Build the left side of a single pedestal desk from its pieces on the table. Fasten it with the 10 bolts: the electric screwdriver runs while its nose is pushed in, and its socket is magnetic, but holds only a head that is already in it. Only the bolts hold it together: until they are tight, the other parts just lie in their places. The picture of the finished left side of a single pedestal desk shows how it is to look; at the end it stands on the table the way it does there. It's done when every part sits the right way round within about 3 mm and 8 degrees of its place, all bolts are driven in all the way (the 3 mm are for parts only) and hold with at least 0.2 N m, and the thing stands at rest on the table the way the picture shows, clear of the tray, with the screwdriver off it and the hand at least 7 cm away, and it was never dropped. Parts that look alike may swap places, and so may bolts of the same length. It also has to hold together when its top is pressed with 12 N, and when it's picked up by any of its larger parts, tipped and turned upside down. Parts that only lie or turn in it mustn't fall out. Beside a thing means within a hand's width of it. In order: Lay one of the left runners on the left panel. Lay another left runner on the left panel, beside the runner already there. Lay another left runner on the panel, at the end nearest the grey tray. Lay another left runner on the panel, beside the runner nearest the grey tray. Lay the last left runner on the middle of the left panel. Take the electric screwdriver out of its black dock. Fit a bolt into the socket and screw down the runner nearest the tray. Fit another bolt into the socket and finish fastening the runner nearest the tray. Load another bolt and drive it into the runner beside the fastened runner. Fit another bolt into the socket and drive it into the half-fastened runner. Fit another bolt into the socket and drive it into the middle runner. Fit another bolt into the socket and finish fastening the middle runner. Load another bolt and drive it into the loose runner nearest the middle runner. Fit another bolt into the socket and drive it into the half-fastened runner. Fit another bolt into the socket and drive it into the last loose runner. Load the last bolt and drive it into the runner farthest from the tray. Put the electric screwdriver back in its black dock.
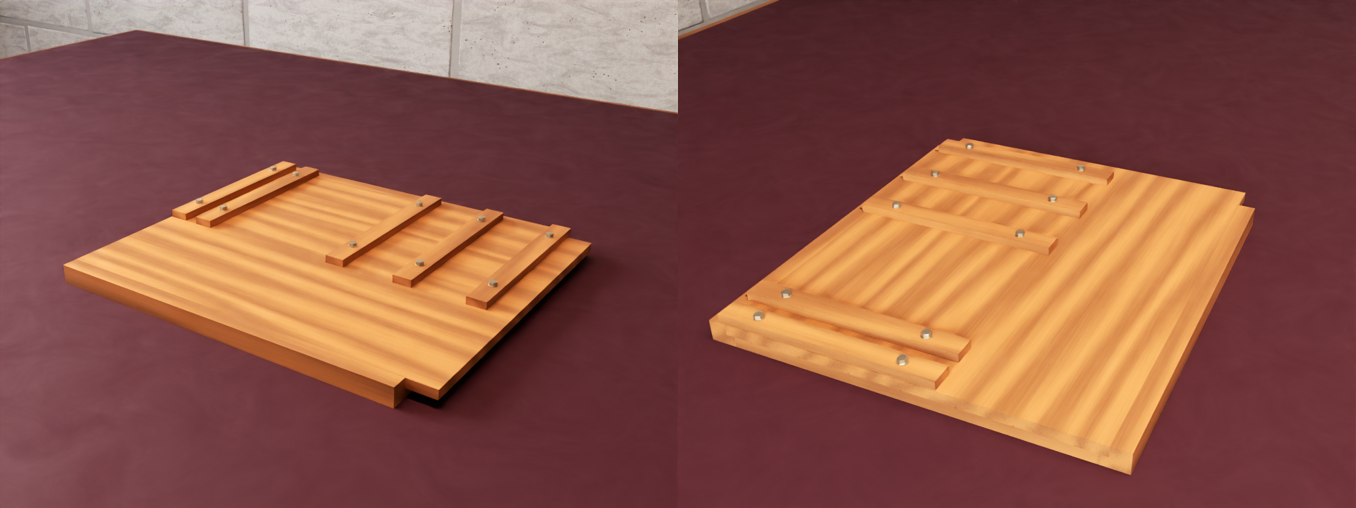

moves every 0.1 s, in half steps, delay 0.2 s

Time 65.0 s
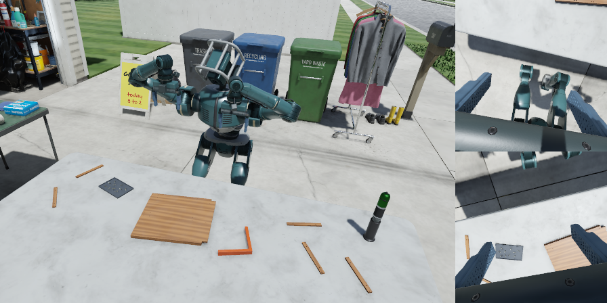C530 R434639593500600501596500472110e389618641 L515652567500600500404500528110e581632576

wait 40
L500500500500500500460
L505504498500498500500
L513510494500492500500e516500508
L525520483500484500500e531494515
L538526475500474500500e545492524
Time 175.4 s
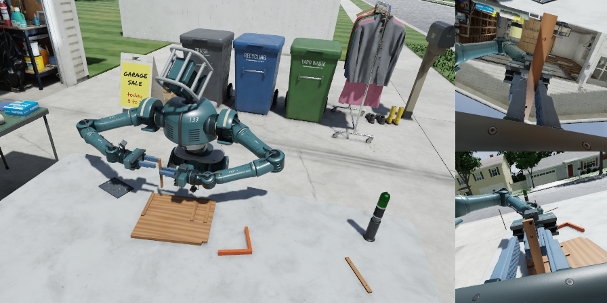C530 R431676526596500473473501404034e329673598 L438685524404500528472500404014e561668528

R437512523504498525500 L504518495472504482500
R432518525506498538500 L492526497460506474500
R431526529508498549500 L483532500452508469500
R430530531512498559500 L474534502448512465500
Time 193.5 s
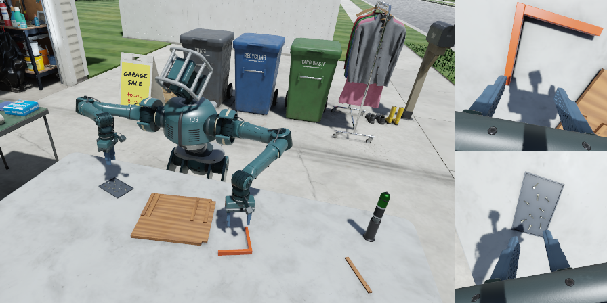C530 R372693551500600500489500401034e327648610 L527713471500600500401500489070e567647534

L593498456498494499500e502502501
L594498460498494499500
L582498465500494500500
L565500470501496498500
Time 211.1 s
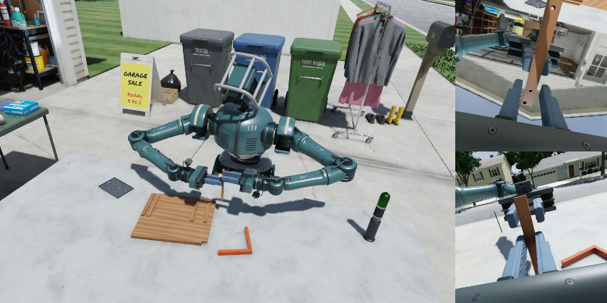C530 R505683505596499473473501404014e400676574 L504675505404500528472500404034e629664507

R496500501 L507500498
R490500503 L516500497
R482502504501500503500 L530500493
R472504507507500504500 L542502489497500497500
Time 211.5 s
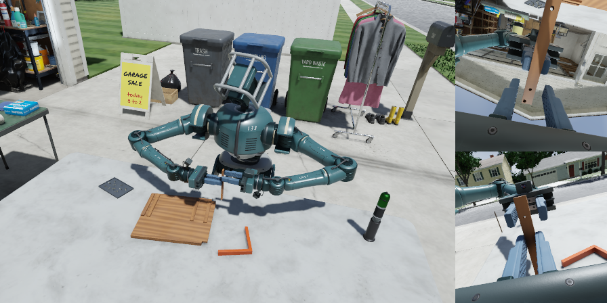C530 R504683505596499473473501404014e400676575 L506675505404500527473500404034e631664508

R463510509514502509500e485464525 L554504485496500488500
R459516509525504515500 L565508484491502478500
R454524505536504523500 L572516487484502465500
R450532504547506531500 L577522486480502453500
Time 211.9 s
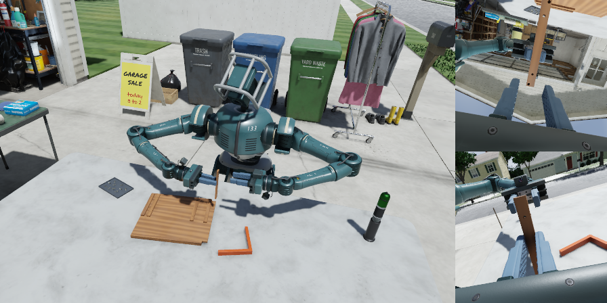C530 R496685507596508472471509405014e397669580 L517676502404509528472499404034e638659515

R449538501552512535500 L576528488479504444500e523448538
R449538501553516535500 L574530487476504439500
R449538501553520537500e508424496 L577532486475504437500
R448536503552522539500 L579532487476504435500
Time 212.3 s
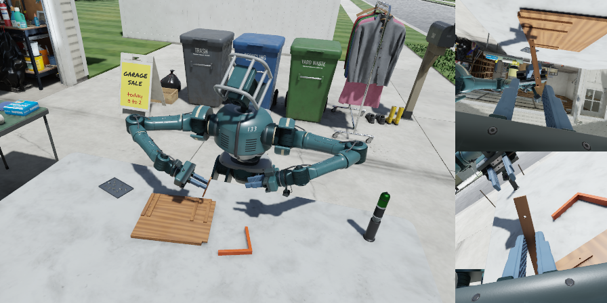C530 R486693508588540474459534415014e396655583 L534681499416548525469495405034e644649523

R446536503553528542500e515432486 L583532486475506432500
R442536503551532543500e516454484 L587530486473506430500
R442534501545536543500e513470481 L587524486475508432500
R446532503541538541500e512480477 L583520486478508435500
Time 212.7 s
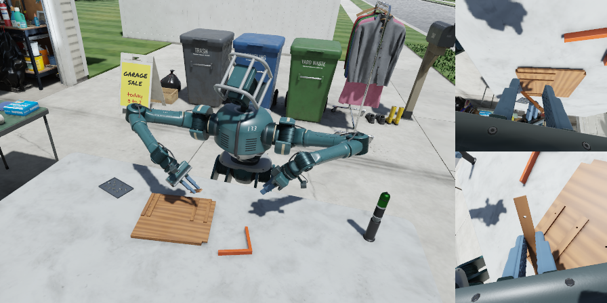C530 R474700508566572480433545442014e399642580 L551688496449585515463494407034e644642525

R444532504538542543500e514478471 L576518488481506443500e484482486
R440532503535544546500e518480466 L565514490485506451500
R444528504531544546500e519486462 L548510495489506464500
R449526506526540543500 L530506498493504477500
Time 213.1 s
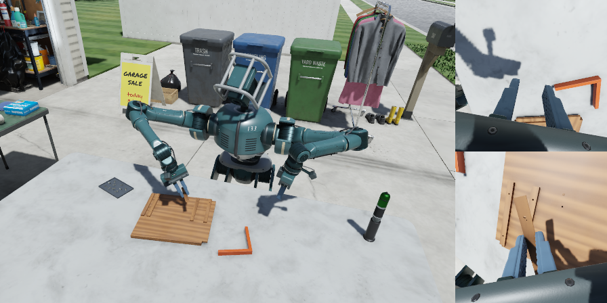C530 R461707509534593488408531477014e402637575 L568691494489599503457498410034e641637524

R456522504519536536500e518490466 L515502501498502489500
R463518502513530530500e512504470 L504500499
R476512502509520522500 L500500500501500498500
R487506502504512512500
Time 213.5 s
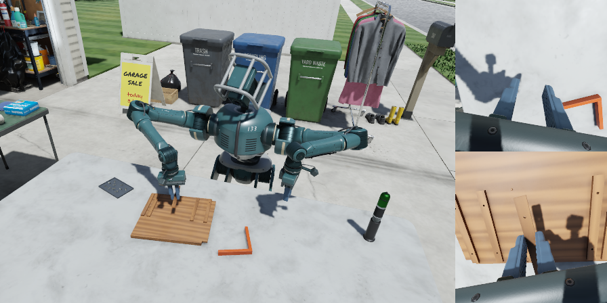C530 R452712509505600498400505506014e405636568 L572692493499600500456500410034e640636523

R494502500502506505500
R497502501
hold
hold
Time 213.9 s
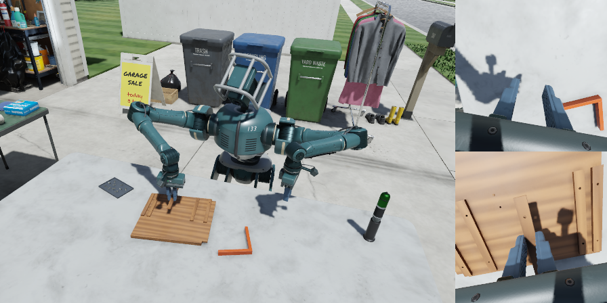C530 R450713509499600500401499512014e407635566 L572692493500600501456501410034e640636523

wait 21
R503502499
R508504496
R517508493
R527514490
R534522488498498499500
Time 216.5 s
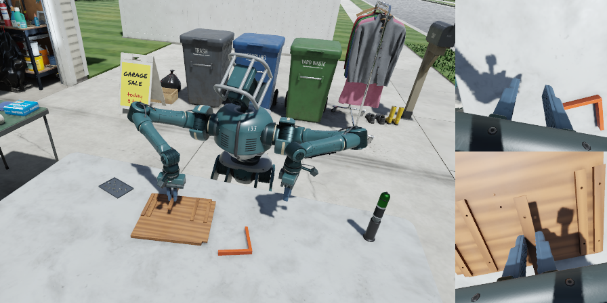C530 R451713509499600500401499512014e407635564 L572692493500600501456501410034e640636523

R536526487
R532528488
R520524490
R510520495
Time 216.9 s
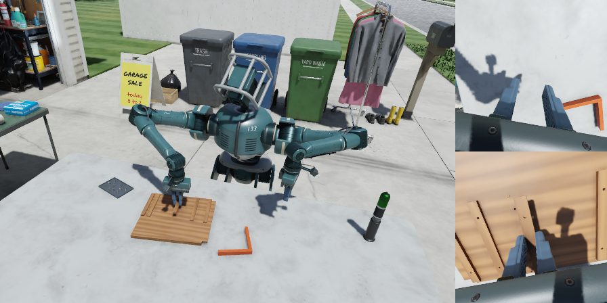C530 R458718507499600499401499511014e411637557 L572692493500600501456501410034e640636523

R505514498
R500508500
hold
R499500502501500498500
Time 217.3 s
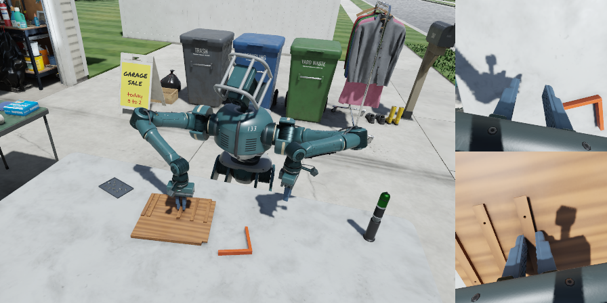C530 R460722505500600499401500511014e412638555 L572692493500600501456501410034e640636523

R500500500
hold
hold
hold
